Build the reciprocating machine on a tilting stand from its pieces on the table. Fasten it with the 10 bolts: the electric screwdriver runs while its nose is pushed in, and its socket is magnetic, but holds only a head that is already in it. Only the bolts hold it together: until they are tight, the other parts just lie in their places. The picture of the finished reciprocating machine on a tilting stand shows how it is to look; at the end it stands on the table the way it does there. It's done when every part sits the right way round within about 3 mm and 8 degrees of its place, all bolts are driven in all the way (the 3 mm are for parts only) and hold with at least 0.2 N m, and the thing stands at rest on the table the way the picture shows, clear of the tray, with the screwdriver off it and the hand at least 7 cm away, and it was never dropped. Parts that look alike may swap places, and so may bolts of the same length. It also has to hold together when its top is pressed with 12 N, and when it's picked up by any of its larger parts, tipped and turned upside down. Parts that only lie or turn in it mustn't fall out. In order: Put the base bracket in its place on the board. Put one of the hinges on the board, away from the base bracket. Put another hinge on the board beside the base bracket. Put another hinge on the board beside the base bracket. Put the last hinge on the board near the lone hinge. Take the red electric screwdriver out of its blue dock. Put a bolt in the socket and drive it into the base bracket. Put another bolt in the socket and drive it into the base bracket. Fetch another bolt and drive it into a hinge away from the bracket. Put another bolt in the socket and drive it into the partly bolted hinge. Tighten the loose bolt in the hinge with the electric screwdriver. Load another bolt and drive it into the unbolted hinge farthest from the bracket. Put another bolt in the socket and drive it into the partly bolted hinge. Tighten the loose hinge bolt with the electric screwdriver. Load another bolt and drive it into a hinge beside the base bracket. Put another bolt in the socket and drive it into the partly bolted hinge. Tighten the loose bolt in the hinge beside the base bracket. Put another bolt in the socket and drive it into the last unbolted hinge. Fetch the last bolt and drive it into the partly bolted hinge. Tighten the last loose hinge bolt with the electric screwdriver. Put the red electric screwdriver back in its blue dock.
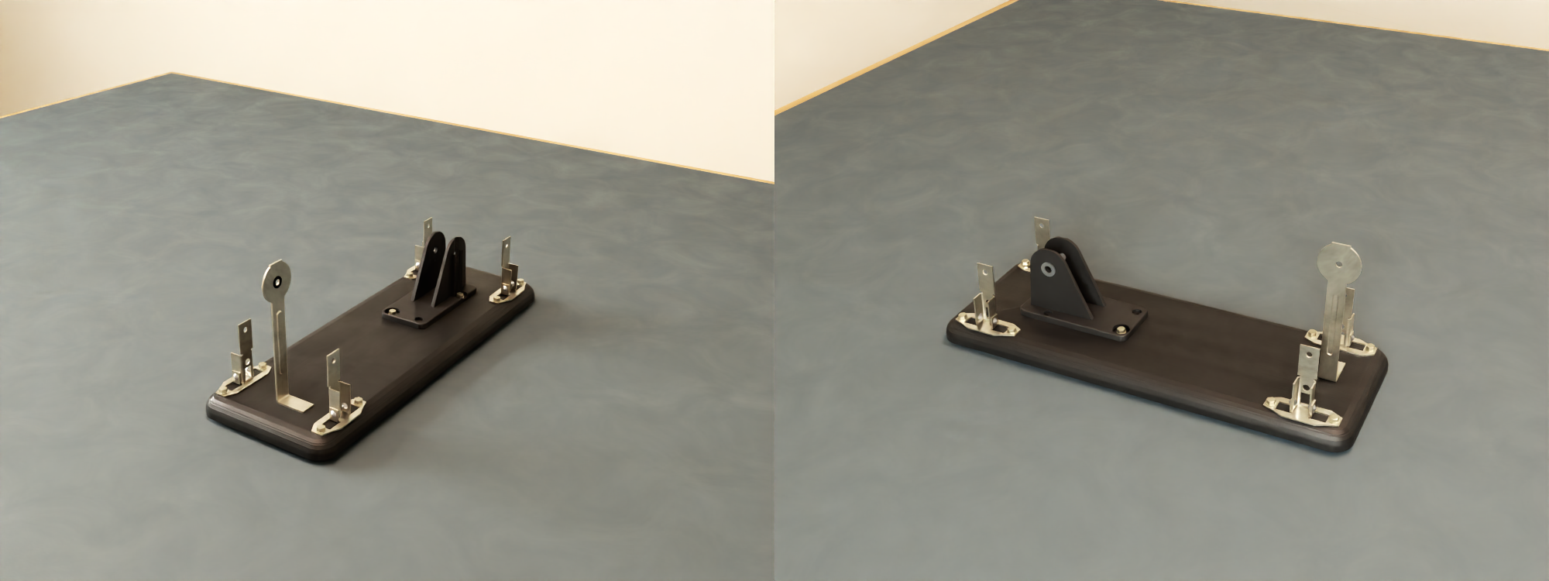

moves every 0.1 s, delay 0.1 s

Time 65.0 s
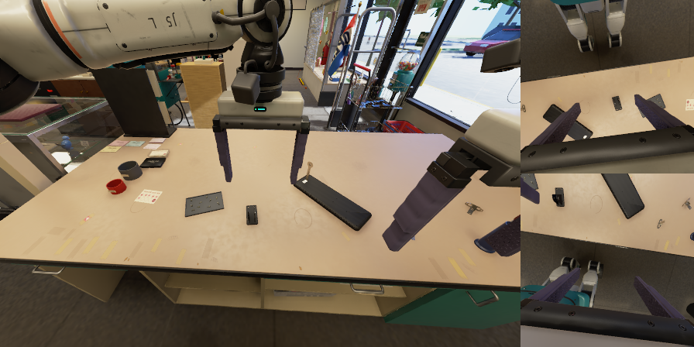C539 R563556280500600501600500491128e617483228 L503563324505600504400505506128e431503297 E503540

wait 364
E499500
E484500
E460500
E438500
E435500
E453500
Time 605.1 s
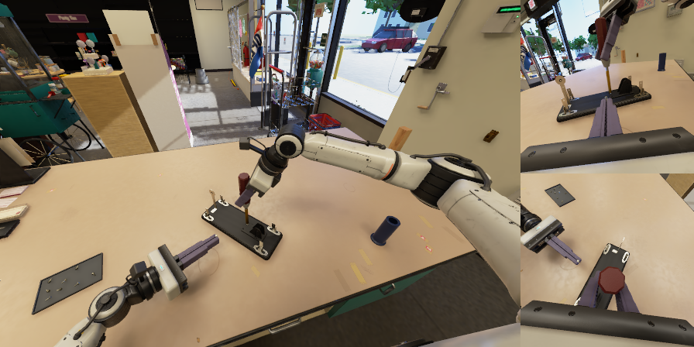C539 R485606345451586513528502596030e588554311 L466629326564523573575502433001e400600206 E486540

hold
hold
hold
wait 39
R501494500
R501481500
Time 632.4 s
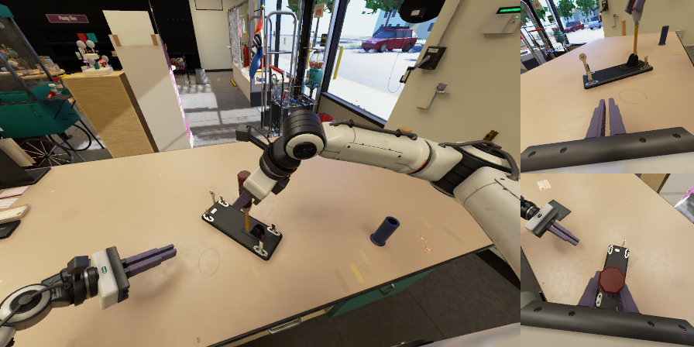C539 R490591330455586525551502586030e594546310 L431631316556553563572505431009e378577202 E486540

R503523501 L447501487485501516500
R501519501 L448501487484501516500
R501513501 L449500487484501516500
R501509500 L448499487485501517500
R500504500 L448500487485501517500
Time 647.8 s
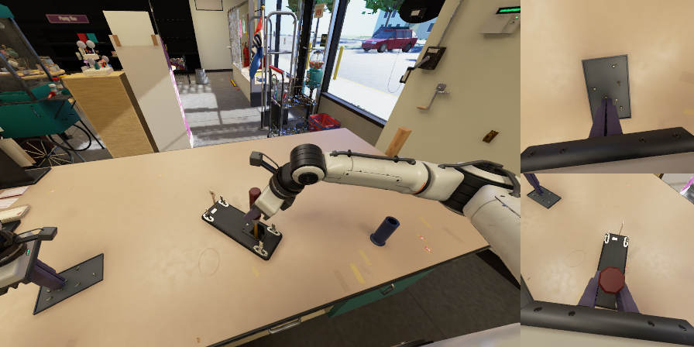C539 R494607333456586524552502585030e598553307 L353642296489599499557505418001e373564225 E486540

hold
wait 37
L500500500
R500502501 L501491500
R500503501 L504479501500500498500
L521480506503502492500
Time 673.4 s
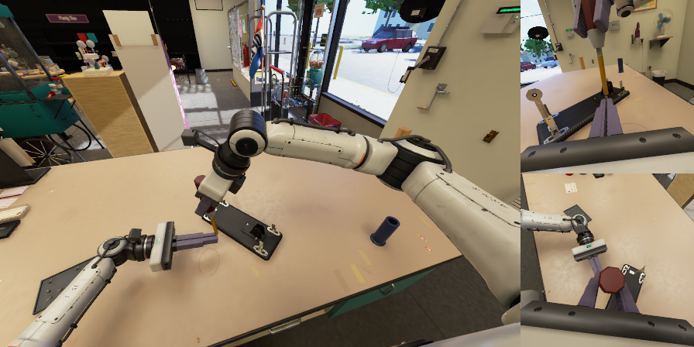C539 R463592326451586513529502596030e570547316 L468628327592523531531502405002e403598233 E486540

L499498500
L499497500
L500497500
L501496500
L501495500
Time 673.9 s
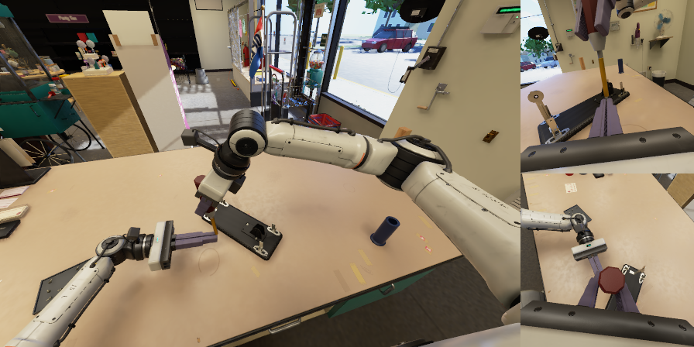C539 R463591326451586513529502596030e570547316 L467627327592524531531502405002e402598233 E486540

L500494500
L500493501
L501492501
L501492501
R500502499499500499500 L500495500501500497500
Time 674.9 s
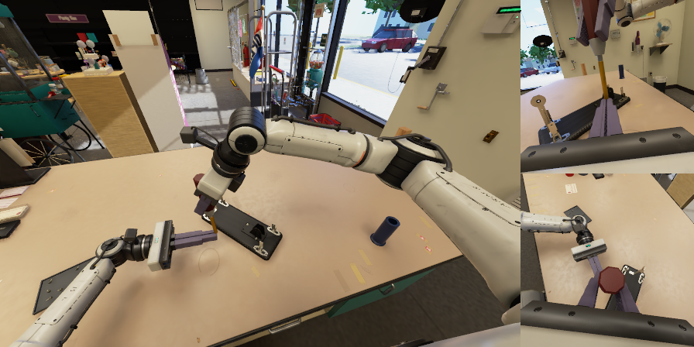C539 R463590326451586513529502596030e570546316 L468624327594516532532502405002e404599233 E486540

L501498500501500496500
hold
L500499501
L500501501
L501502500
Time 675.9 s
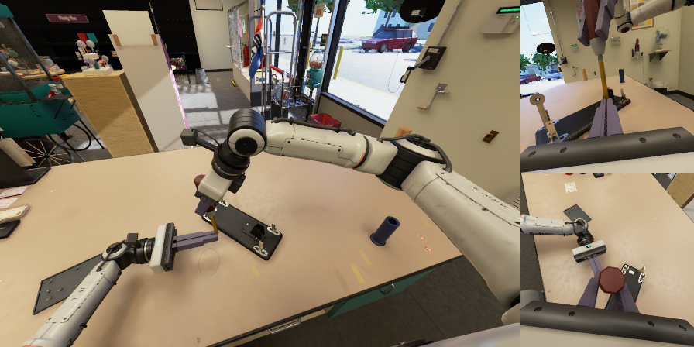C539 R463591326451586514529501596030e570547316 L469625327594510531531502405002e407600234 E486540

R500500499
hold
hold
hold
L500499500
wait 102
L500500500500500500515
L500500500500500500514
hold
hold
R499496502 L497501499
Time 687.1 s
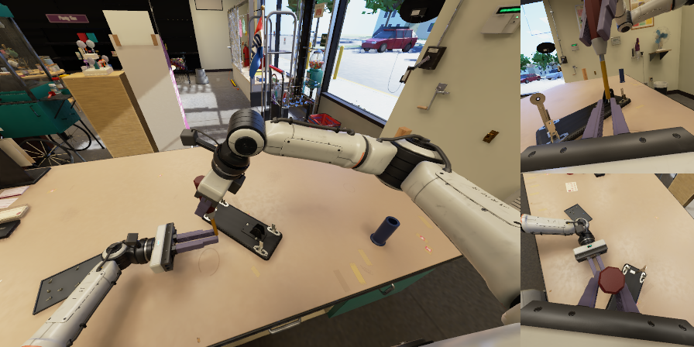C539 R463592325451586513529502596030e569547316 L469625327594510532532502405016e406600234 E486540

R497487506500498501500 L488507496
R492482513500496501500 L477511494498499503493
R485492527501492500500 L464509490494497511500
R480503537501488500500 L454505488490495518500
R478507541500486500500 L451504487488495521500
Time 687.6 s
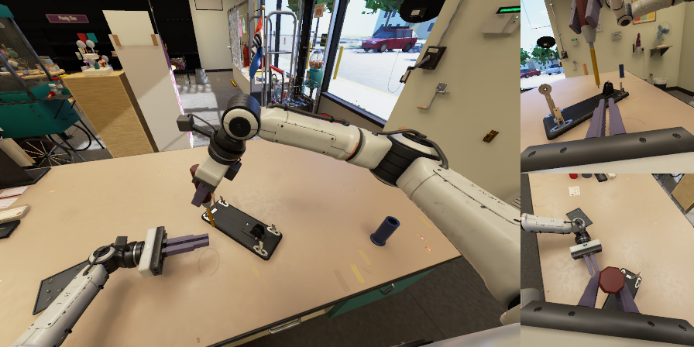C539 R459587332450586509522502598030e565545317 L458629324593519533534500406008e401597231 E486540

R480510538501488501500 L451504486488495521500
R487518526501493501500 L450503486489494521500
R493526513501497500500e489508498 L449503485488495522500e472471486
R498526506 L448503484488495522500
R500521502 L447502484488495522500
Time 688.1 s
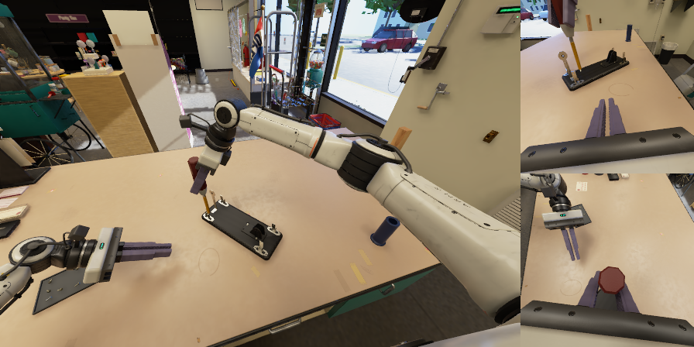C539 R451596348450586499503503600030e551547316 L429630316572561533545495411008e381581220 E486540

R501514500 L447501483488495522500
R501508500 L447501483488494522500
L446499483488494522500
R501500500 L445498484488495522500
R500499500500499500500 L445499484488495522500
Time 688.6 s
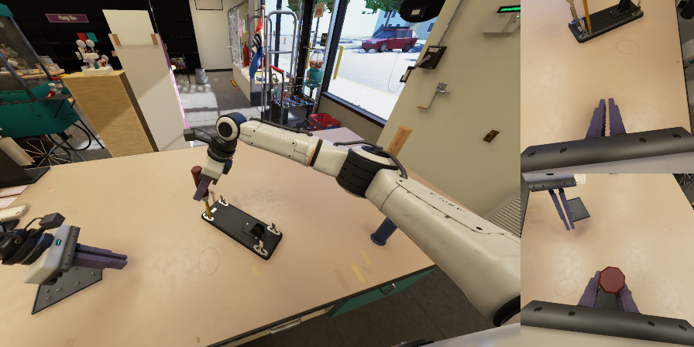C539 R451603349449586500504502600030e552551316 L398630306536591521557497418008e373566217 E486540

L447500483488495521500
R500499499 L449499482488495521500
L455500484490495519500
L469508489493497513500
L483516494496498508500
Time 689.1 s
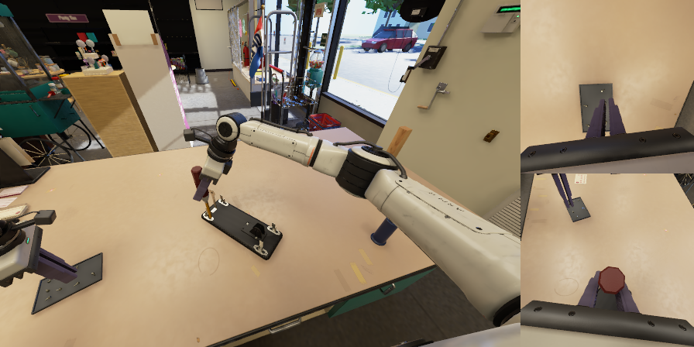C539 R451603349449586499503502600030e552551316 L369628296497600502565504424008e371560220 E486540

L493517497498499504500
L499512499
hold
L501501500
hold
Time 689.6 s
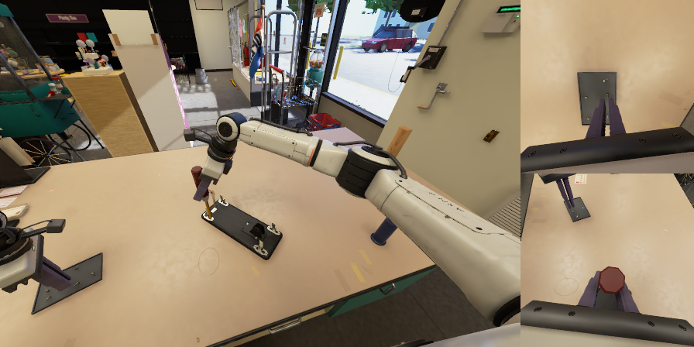C539 R451604349449586499503502600030e552551316 L364635294489599498566505425008e372562221 E486540

hold
hold
hold
hold
hold
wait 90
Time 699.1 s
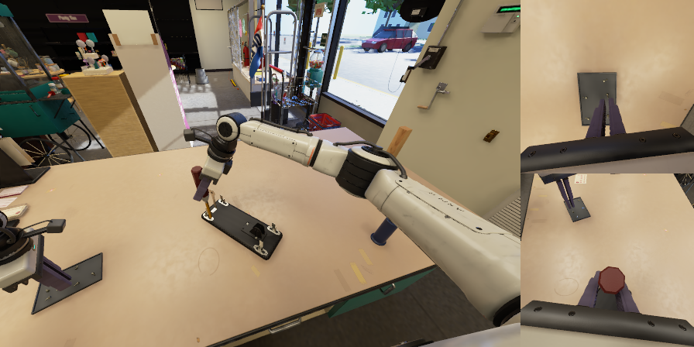C539 R451603349449586499503502600030e552551316 L364635294489599498566505425008e372562221 E486540

hold
hold
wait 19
L500501500
R501501500 L500505499
R501502501 L500509499500501500500
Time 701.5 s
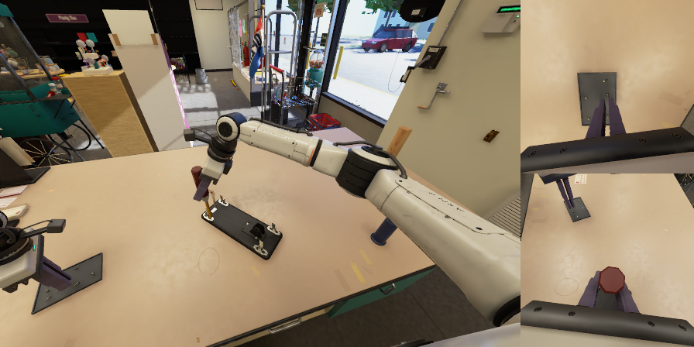C539 R451603349449586499503502600030e552551316 L364635294489599498566505425008e372562221 E486540

R501502501 L500509500
R500501500 L500508500
R500501500 L500506499
R501501500 L500504499
L500502500
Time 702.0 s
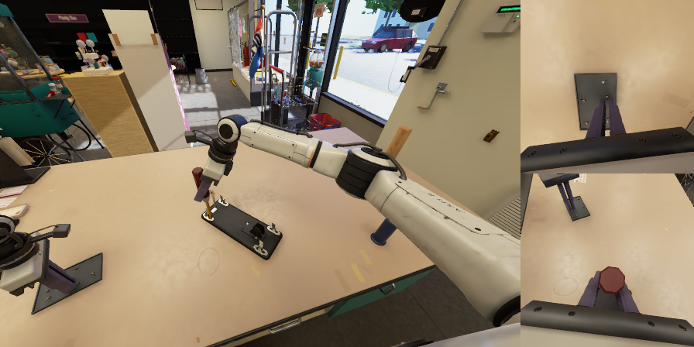C539 R451605349449586499503502600030e552551315 L364639294489599498565505424008e373564221 E486540

R500500500 L500502501
L499503500
hold
L500501500
L500501500500500500503
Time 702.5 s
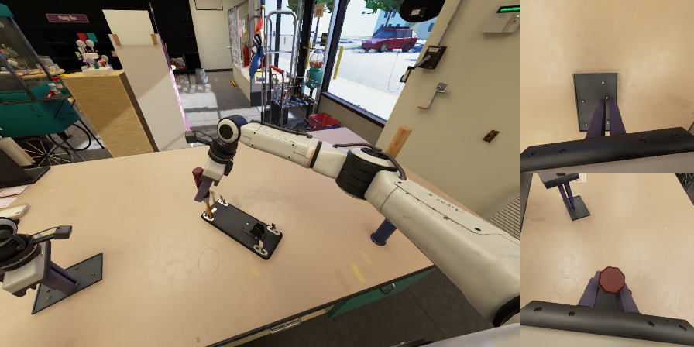C539 R451605349450586499503502600030e552551316 L364641294489599498565505424008e373564221 E486540

R501500500 L500501500500500500503
L500501500500500500492
hold
R499499500
hold
hold
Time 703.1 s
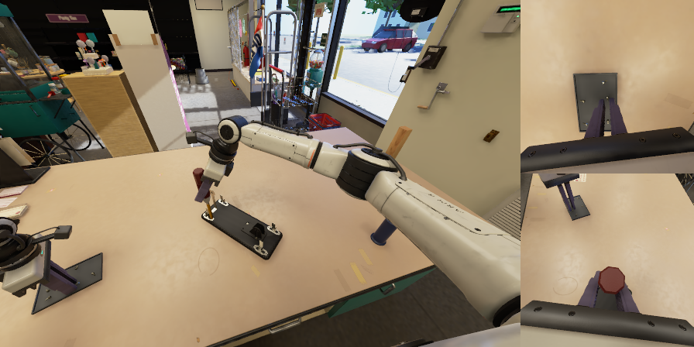C539 R451605349450586499503502600030e552552315 L364641294489599498565505424011e373564221 E486540

hold
hold
hold
hold
R500500500
hold
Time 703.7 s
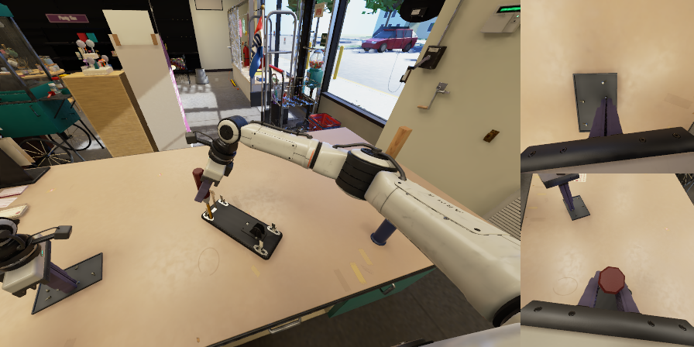C539 R451606349449586499503502600030e552552315 L364641294490599498565505424001e373564221 E486540

R500501500
R500501500
R500501500
hold
hold
R500501500
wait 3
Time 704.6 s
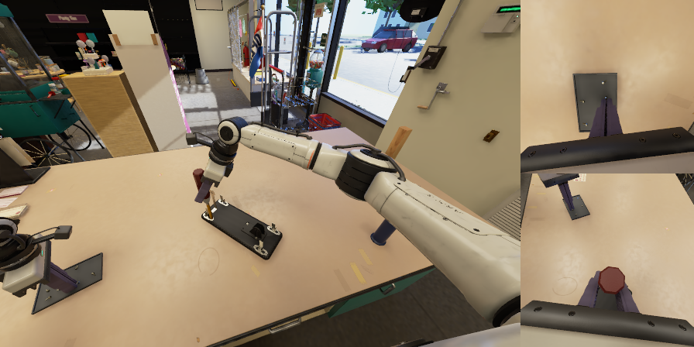C539 R451606349449586500503502600030e552552315 L364641294489599498565505424001e373564221 E486540

hold
hold
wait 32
R500501500 L500498500
L501487501500500499500
R500502500 L508477504502501497500
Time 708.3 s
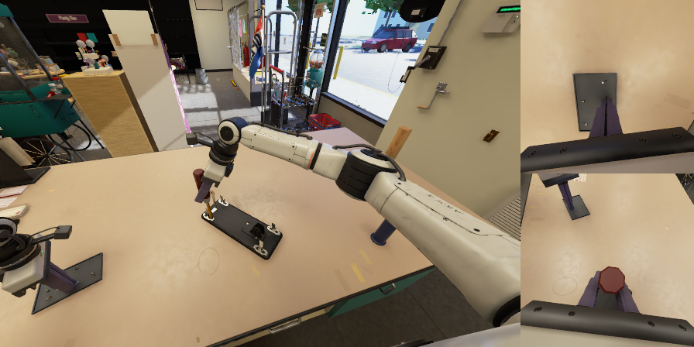C539 R451606349449586499503502600030e552552315 L364640294490599498565505424001e373564221 E486540

R500503500 L527483512507502490500
R500504501 L545495519511502484500
R499505501 L551500523513502481500
R499505500 L552500524514503480500
L552499523515503480500
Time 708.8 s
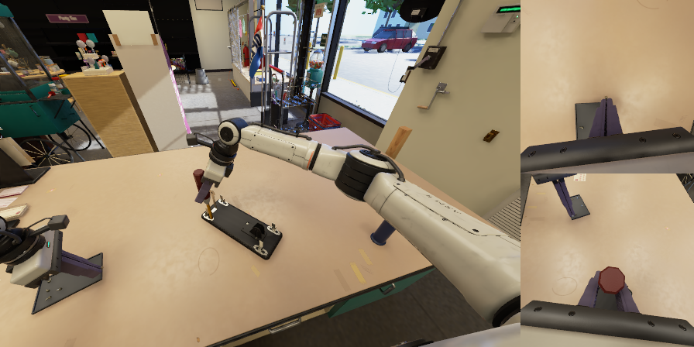C539 R451607349449586499503502600030e551553315 L381634301510599513564503423001e372563219 E486540

L552497522515502480500
L551496522514502480500
L551497522514503480500
L550497522514503480500
R500504499 L550497523514502480500
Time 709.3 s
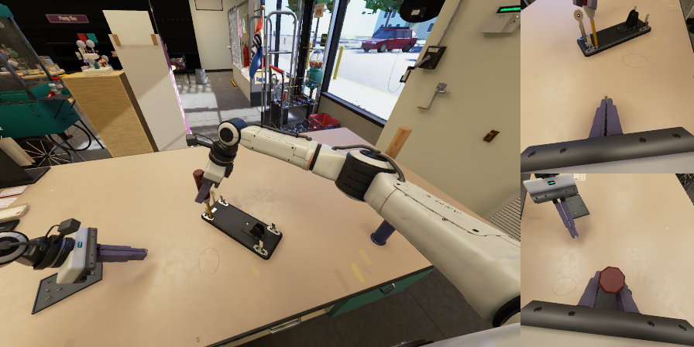C539 R451607350449586500503502600030e552553315 L411634314546581536560501420001e375571216 E486540

R500504500 L550496523514502481500
L549495522514502481500
L546495520513502482500
L543495517512502483500
R499503500 L537496514511502486500
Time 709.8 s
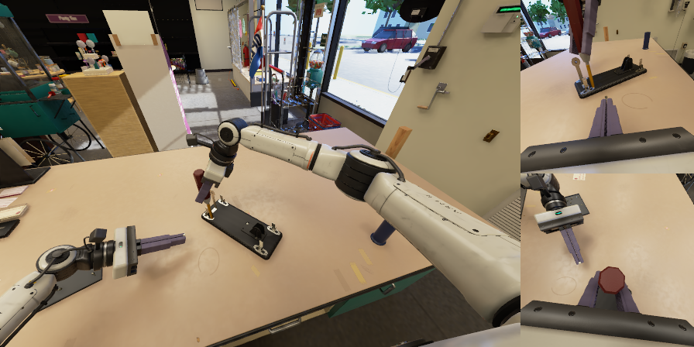C539 R451607350450586500503502600030e551553315 L442631328574544551556501417001e387588220 E486540

L529497512509501489500
R500504501 L520498509506501492500
R500504501 L513499506503501495500
L506499503501500497500
hold
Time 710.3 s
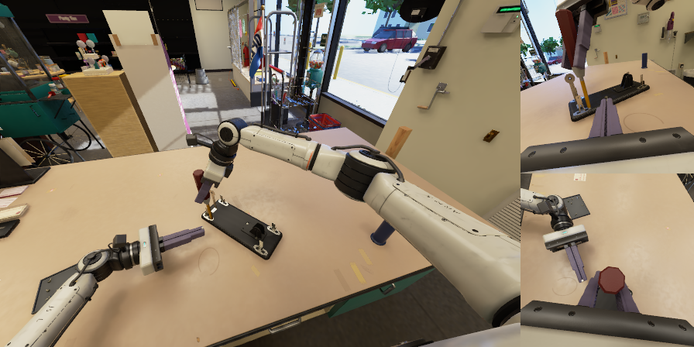C539 R451607349449586499503503600030e551553315 L454630334581524554555502416001e399598225 E486540

hold
hold
hold
hold
hold
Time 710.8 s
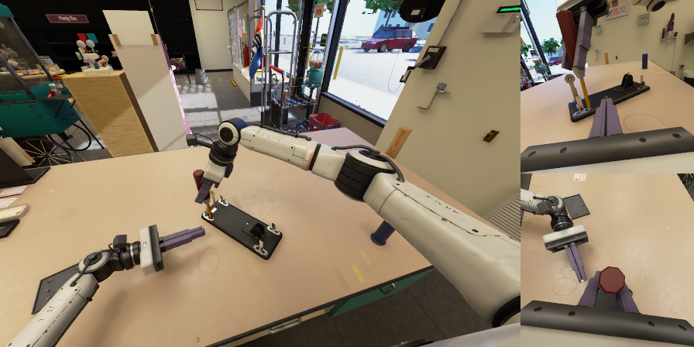C539 R451607349450586499503503600030e551553315 L454629334581523554555502417001e400599225 E486540

hold
hold
hold
hold
hold
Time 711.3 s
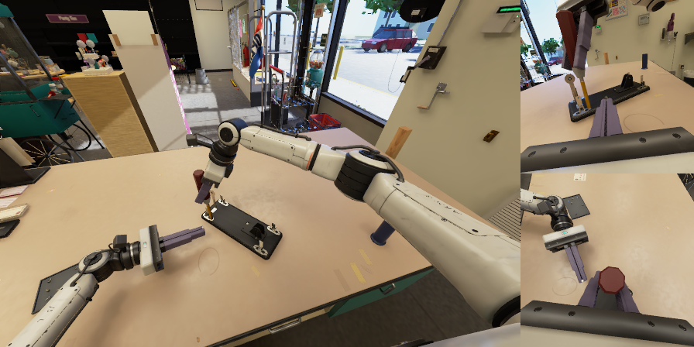C539 R451607349450586499503503600030e551553315 L454629334581523554555502417001e400599225 E486540

R500501501
R500500501
R500500501
R500499501
hold
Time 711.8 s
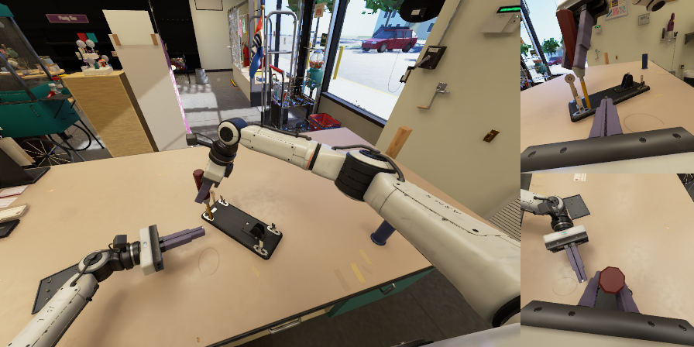C539 R451607349450586499503503600030e551553315 L454629334581523554555501417001e400598225 E486540

hold
hold
hold
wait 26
R501499501
R501498500
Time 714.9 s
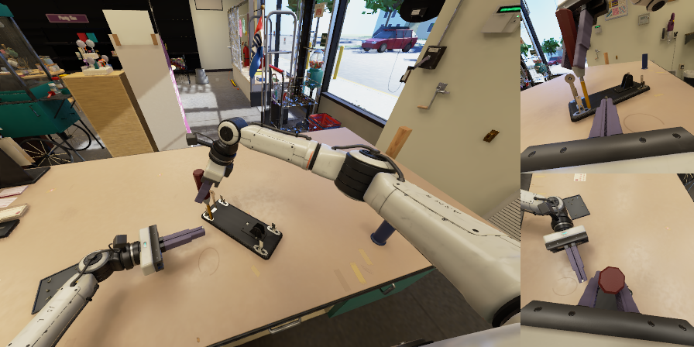C539 R451607349450586499503503600030e551552315 L455629334581523554555501417001e400599225 E486540

R500497500
R500495500
R499494500
R499493500
R500494500
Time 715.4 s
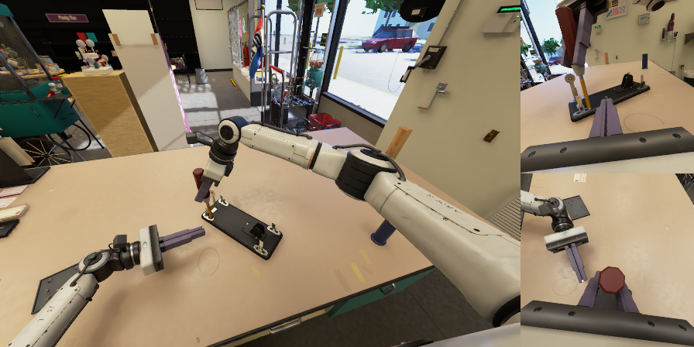C539 R451606349449586499503503600030e552552315 L455629333581523554555501416001e400598224 E486540

R500495500
hold
hold
hold
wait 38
R501490500
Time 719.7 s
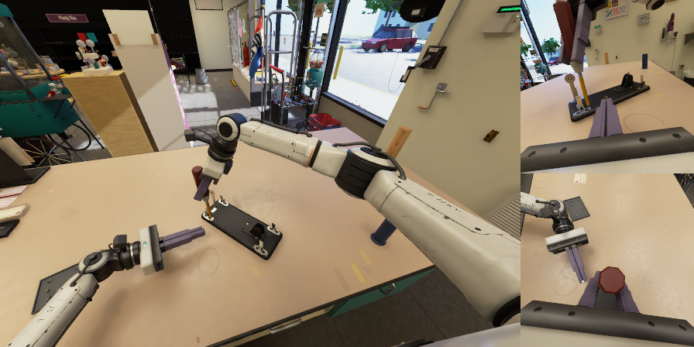C539 R451604349449586499503502600030e551551315 L455630334581523554555501416001e400598225 E486540

R501477499
R500468493e503482503
R499466485
R498469475
R497476465
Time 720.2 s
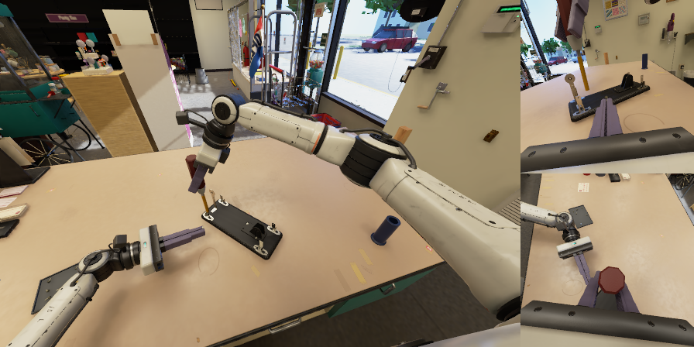C539 R451590345449586500503502600030e553545317 L455629334581523554555501416001e400598224 E486540

R498489466
R499502476
R500511488
R501512495
R501508498
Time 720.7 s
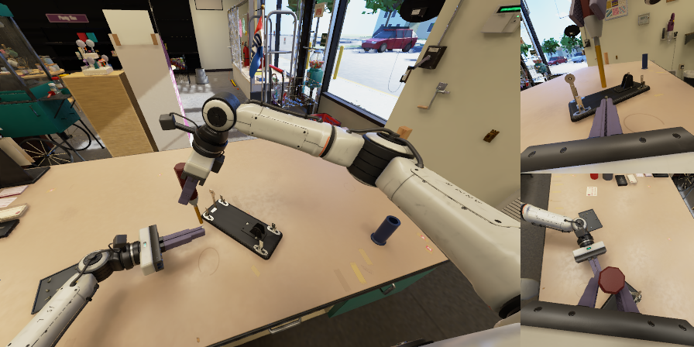C539 R450589332449586500503502600030e556544317 L455629334581523554555501417001e400598224 E486540

hold
R500500500
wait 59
L501499500501500500508
L501497499
L500495499
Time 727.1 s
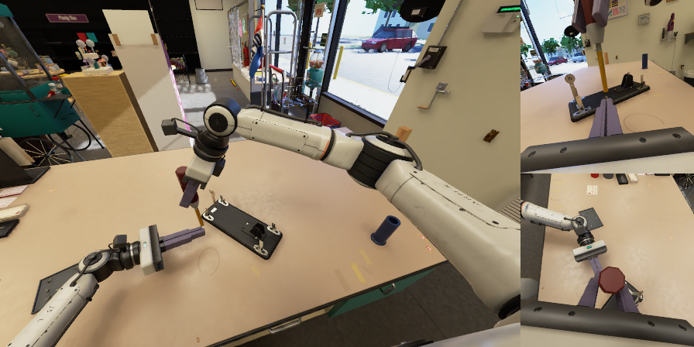C539 R450591332449586499503502600030e556546317 L455629334581523554555502416001e400599224 E486540

L500495500
L500496500
L500497499
L499498499
L500498500
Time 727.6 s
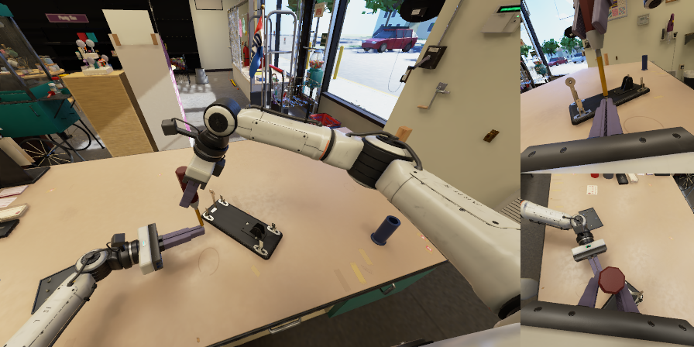C539 R450591332449586499503502600030e556546317 L455627333581523554555502416002e399598224 E486540

L500498501
L500497500
L500497499
L500496500
L501495500
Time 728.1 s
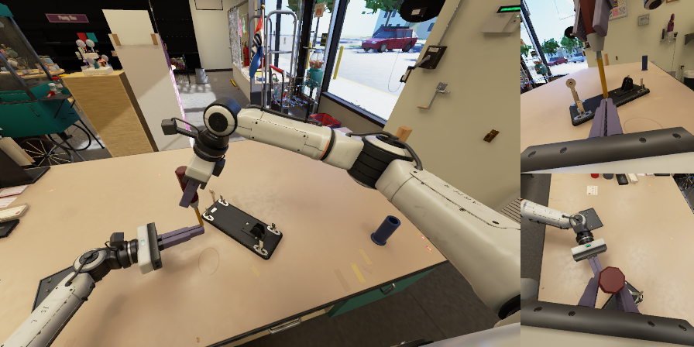C539 R450590332449586499503502600030e556546317 L455626333581523554555502417002e398598223 E486540

L501494500
L501493500
L500493500
L500493500
L500494500502500497500
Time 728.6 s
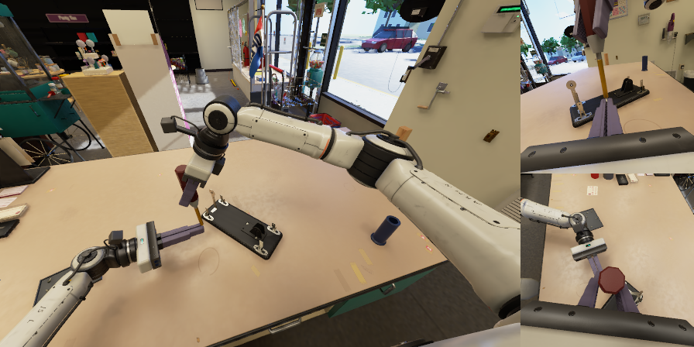C539 R450590332449586499503503600030e556545317 L455624333581524554555502417002e397597223 E486540

L500495500503500494500
L501497500504500493500
L501498500504500494508
L502498500504500494508
L501498500503500495500
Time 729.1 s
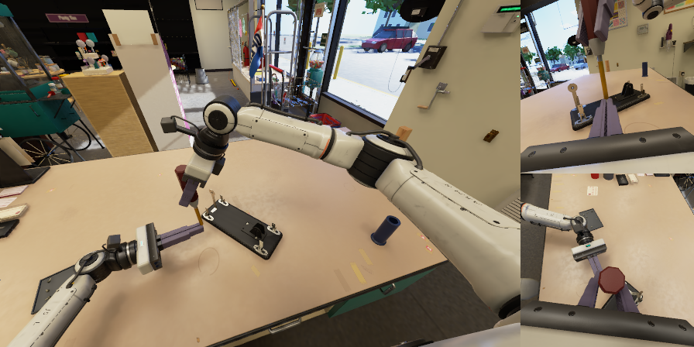C539 R450590331449586499503503600030e556545317 L455623333582515555555501417002e401599223 E486540

L501498500502500497500
hold
L501500500
L500501500
R500503500 L500502499
